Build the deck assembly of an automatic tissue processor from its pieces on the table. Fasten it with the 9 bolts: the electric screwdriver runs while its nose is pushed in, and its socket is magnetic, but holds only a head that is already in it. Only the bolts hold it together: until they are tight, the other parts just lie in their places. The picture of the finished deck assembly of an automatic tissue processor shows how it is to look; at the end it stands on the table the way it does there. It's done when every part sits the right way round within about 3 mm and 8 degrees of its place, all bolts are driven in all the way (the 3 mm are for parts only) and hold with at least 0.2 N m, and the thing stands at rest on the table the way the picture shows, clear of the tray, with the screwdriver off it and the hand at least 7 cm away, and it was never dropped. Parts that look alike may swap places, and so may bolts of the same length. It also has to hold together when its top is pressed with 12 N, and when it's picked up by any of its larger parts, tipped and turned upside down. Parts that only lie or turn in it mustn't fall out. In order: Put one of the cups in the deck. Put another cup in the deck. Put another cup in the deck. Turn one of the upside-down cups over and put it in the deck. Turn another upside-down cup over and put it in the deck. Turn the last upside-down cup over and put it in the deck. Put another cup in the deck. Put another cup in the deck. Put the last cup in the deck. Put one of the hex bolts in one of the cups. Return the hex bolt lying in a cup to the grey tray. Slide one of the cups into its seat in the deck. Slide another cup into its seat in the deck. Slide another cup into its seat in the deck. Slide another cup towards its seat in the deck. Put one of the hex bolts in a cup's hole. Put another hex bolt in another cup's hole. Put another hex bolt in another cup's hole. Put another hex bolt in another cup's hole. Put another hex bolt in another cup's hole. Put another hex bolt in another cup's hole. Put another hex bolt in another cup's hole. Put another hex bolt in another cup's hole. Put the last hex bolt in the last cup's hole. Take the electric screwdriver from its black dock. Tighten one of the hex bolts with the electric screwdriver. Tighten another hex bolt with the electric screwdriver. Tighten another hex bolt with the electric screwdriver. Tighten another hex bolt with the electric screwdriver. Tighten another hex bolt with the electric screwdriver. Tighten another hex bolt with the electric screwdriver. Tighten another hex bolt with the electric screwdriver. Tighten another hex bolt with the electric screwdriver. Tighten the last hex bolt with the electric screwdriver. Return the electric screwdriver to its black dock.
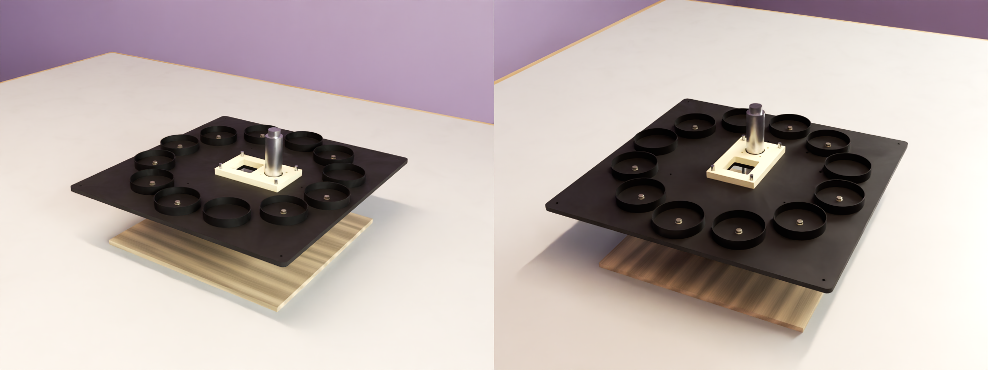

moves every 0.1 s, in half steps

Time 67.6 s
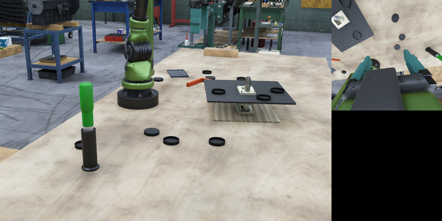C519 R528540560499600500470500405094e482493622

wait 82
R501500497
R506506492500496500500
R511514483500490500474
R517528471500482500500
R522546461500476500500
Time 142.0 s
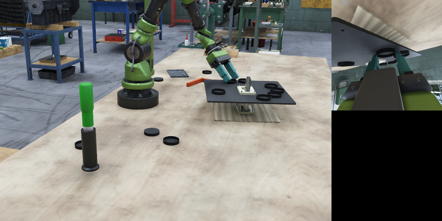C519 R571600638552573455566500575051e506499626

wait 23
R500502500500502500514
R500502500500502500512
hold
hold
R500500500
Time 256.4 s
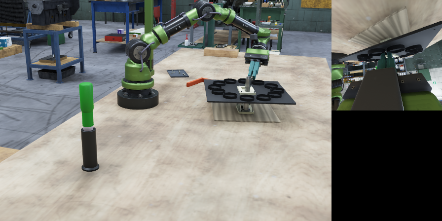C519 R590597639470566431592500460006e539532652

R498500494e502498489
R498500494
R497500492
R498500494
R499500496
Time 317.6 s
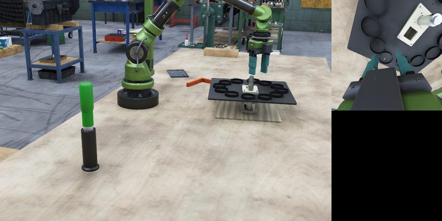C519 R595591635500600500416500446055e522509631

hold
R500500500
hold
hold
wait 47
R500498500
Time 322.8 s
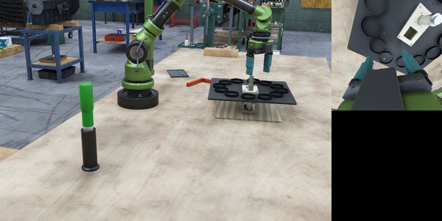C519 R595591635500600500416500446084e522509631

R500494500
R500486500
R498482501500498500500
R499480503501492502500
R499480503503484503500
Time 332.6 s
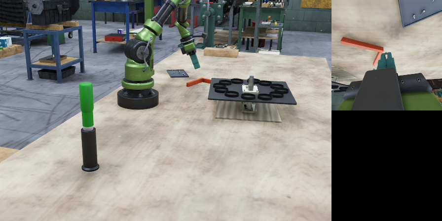C519 R541609729537593499501500600006e516513664

R435526571502432499500
R434526571502432499500
R438526566500438500500
R448526558500446500500
R460524543501456502500
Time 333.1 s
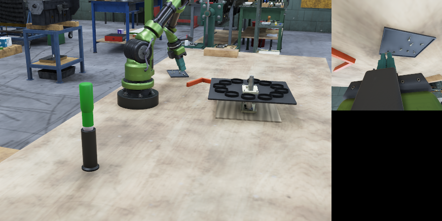C519 R524616747531593521444500583006e516518672

R472524529501470502500e517526513
R484520516502484499500e522526507
R496516506
R498510501
R499508498
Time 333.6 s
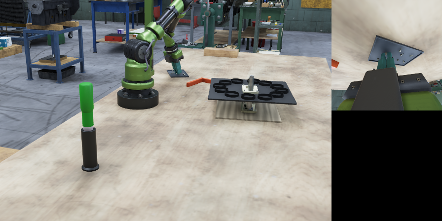C519 R519621752528593526432500574006e520523675

hold
hold
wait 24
R500502500498500501515
R500502500498500501509
R500500500500500500500
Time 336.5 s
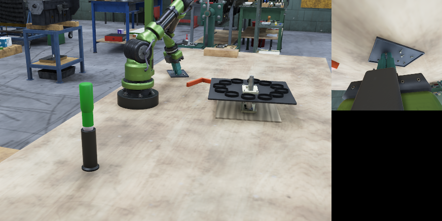C519 R519622751527593525432500574006e520524675

hold
hold
hold
hold
R500498500
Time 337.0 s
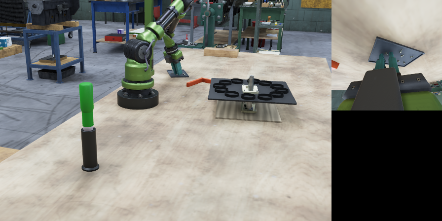C519 R519622751527593525432500574015e520524675

R500494500
R502490499500502500500e506500494
R506486494500506500500
R517480482499518503500
R529474467497532503540
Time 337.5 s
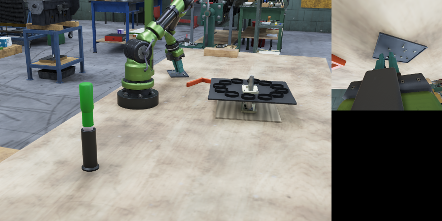C519 R522617748529593522440500580015e520522673

R541472448498546505540
R551472432496558508540
R554470424496566508540
R557468419496570508540
R556468417499570509537
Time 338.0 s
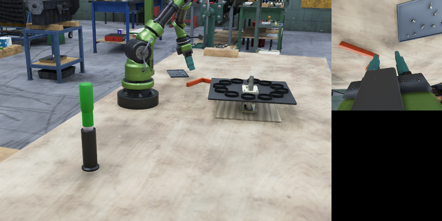C519 R536609728529596502495499600053e520514662

R554470418499570509500
R554474416501570508500e505482452
R552476417503570508500
R549478414503570508500
R550480411503570508500
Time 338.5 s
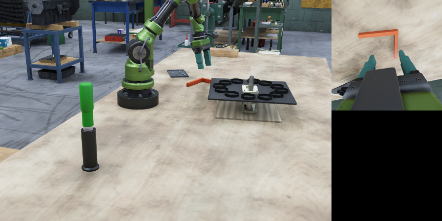C519 R551602705518598488559499581068e519509648

R547482410504570507500
R543480411506572506500
R542482407506572506500
R542484407508572504500
R542486407508572504500
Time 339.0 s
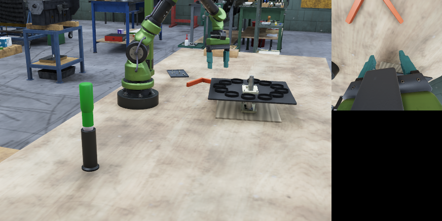C519 R562597679504599488597499524068e516504635

R540486408509574501500
R538488407508574499500
R535492405508574499500
R533494404508576499500
R529496406508574497500
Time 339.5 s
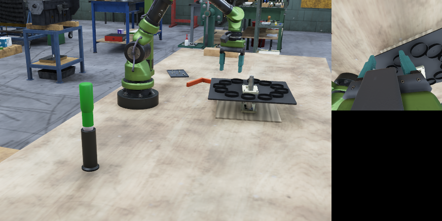C519 R572595653498600496588500453068e511502626

R523500420507562496500e488498472
R517504439505550496500
R512508460501532497500
R507508478499516498500
R503506490499506498500
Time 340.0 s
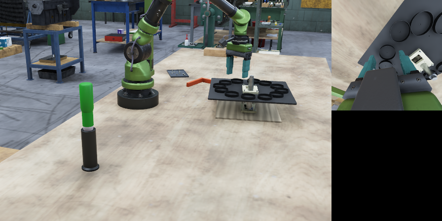C519 R575596641500600500568500426068e510502621

hold
R500500500500500500500
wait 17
R500504500
R501514502
R501520502
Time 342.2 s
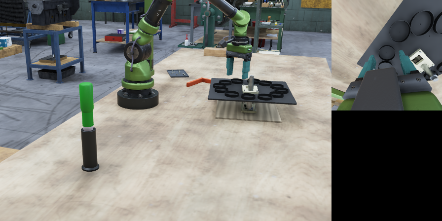C519 R576597641500600500567500426068e510502621

R503520501
R502518499
R500516500
R498510501
R498506501
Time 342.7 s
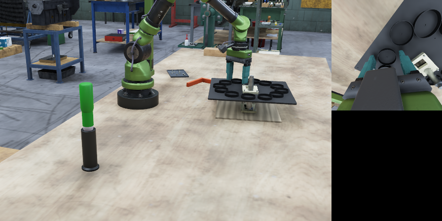C519 R576602641500600500567500426068e513504620

hold
hold
R500500500500500500460
R500500500500500500460
R500500500500500500460
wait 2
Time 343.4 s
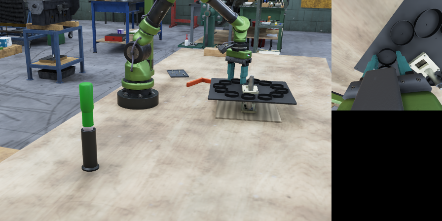C519 R576602641500600500567500426053e513504620

R500498500500500500460
R500498500500500500490
R501500502500500500490
R501500502500500500490
R500500500
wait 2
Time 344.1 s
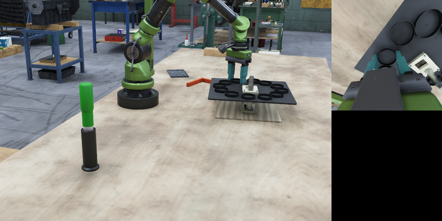C519 R576602641500600500567500426051e513504620

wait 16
R501500504
R501500508
R501500510
R502500512
R501500510
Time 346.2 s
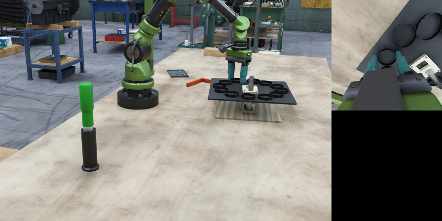C519 R576602643500600500567500426051e513504621

R501500508
hold
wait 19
R500502500
R500502500500500500514
R500502500500500500512
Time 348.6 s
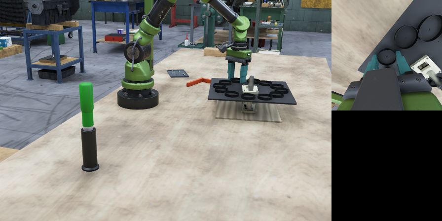C519 R576602644500600500567500426052e514504622

hold
R500502500
hold
R500498500
R500492500
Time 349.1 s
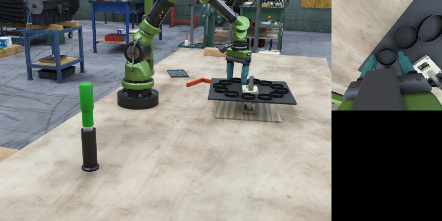C519 R576602644500600500567500426063e514504622

R500486500
R500482500
R497478497
R493474492500500500505
R479478482
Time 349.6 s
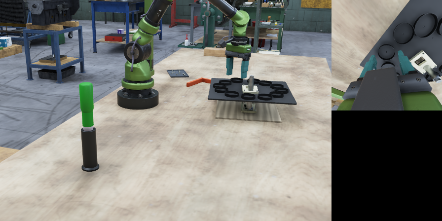C519 R575596643500600500567500426063e510502622

R462484471
R452494466
R452502466
R464506474
R478506484
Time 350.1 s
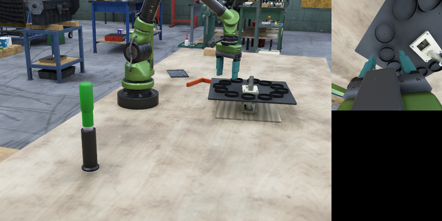C519 R564596635500600500567500426068e499497623

R489504493
hold
hold
hold
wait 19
R500508500
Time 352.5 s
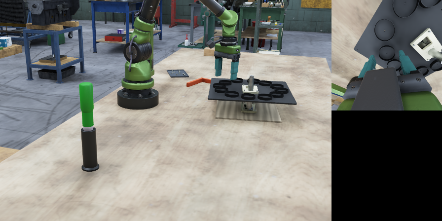C519 R563596634500600500567500426068e498497623

R499518498
R499522498
R498518501
R499514503
R501512502
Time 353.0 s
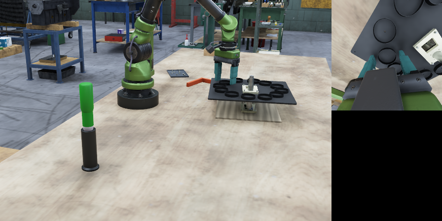C519 R563601635500600500567500426068e501498622

R500508500
R500504500
R500502500
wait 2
R500500500500500500460
R500500500500500500460
R500500500500500500460
